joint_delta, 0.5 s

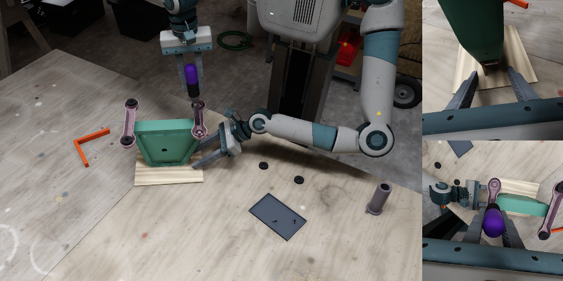R joints 96 33 -86 109 -79 92 -140, 543 -105 327, -4 8 -100, 60 -80 -9, 33. L joints 35 23 -75 108 -166 45 31, 537 -110 22, 48 -65 -59, -81 -59 0, 66. Torso joints 751. Base. Camera 1266 410 976, -61 -38 -70, -53 85 0

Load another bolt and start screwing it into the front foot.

R520461483530476516567490 L503493487474515513496500 T498 B500500500
